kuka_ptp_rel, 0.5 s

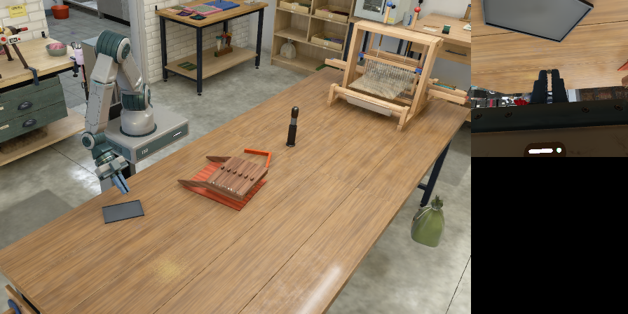R joints 49 33 -21 138 102 53 18, 337 -310 866, 71 -1 -71, 1 100 0, 6. Torso joints 506. Base. Camera 1400 -1061 1863, -50 67 -55, 79 62 4

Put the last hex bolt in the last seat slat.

PTP_REL {A1 -6.97, A2 -3.41, A3 0.08, A4 -3.43, A5 -19.85, A6 -5.19, A7 8.82}
GRIP(0.0)
